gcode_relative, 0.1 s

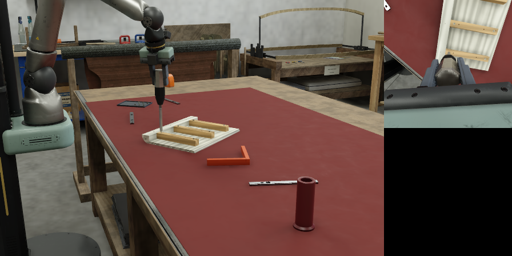R 433 -241 218, 14 16 -98, 76 -65 0, 33. Base. Camera -24 -1748 496, 34 90 -28, 93 -36 -2

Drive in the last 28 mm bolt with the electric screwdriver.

G91 G1 X0.2 Y0.0 Z-0.9 A0.0 B0.0 C0.0 S1.5
